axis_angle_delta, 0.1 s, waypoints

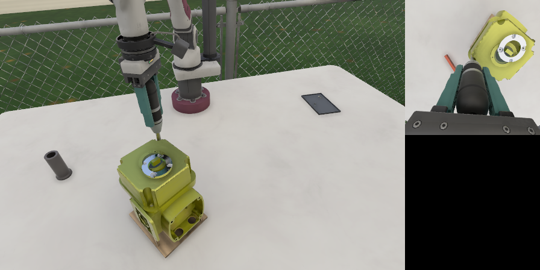R 433 -150 264, 2 1 -100, 87 -49 1, 36. Camera 866 -125 561, -74 15 -65, 22 97 -4

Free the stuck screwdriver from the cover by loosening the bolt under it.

position: 0.1 -0.1 0.0; rotation: -0.85 -0.53 -0.01 2.0; gripper: 2.6
